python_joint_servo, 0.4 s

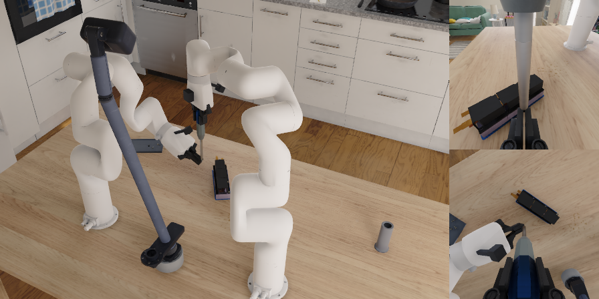R joints 29 14 26 87 -6 80 81, 399 95 314, 0 0 -100, -42 -91 0, 29. L joints 0 9 3 144 75 68 -151, 402 120 112, -8 -90 -44, -100 8 0, 2. Camera -847 -647 1240, 71 37 -60, 46 -89 0
right.servo_j([0.502, 0.244, 0.462, 1.516, -0.107, 1.403, 1.405])
right.gripper.move(0.029)
left.servo_j([0.000, 0.156, 0.045, 2.515, 1.315, 1.185, -2.632])
left.gripper.move(0.002)

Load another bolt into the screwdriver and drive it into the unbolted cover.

right.servo_j([0.500, 0.241, 0.462, 1.517, -0.106, 1.405, 1.403])
right.gripper.move(0.000)
left.servo_j([0.000, 0.145, 0.045, 2.520, 1.313, 1.186, -2.625])
left.gripper.move(0.000)
